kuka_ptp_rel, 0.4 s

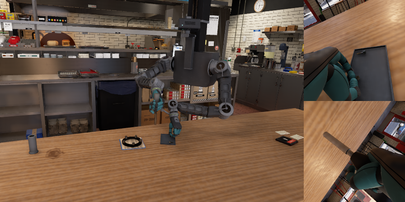R joints 67 8 -71 73 31 -40 -62, 720 108 251, 96 -3 -26, -8 92 -38, 0, tips 37 65 102, 20 36 71, 6 37 70, -9 33 65. L joints 29 24 -62 104 -2 -107 120, 480 118 3, 19 -9 -98, -47 -88 -2, 0, tips 19 -41 105, 19 -55 107, 6 -45 64, -11 -43 57. Torso joints 324. Base. Camera 1647 820 623, -77 -58 -27, -61 79 3

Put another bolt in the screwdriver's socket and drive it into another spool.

R: PTP_REL {A1 -0.03, A2 0.04, A3 -0.01, A4 0.08, A5 -0.02, A6 -0.03, A7 0.03}
L: PTP_REL {A1 -1.71, A2 2.98, A3 1.20, A4 7.07, A5 -2.81, A6 1.44, A7 3.04}
